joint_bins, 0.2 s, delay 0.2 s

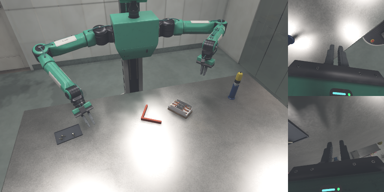R joints 77 76 -96 106 -104 28 25, 625 -397 62, 62 33 -71, -26 94 22, 20. L joints 83 81 -81 125 90 -92 -11, 434 400 153, 0 0 -100, -81 -58 0, 11. Torso joints 554. Base. Camera 1457 -287 943, -74 19 -65, 25 97 -1

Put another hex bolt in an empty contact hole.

116 135 135 115 184 112 47 45 128 128 128 128 128 128 128 25 128 128 128 128
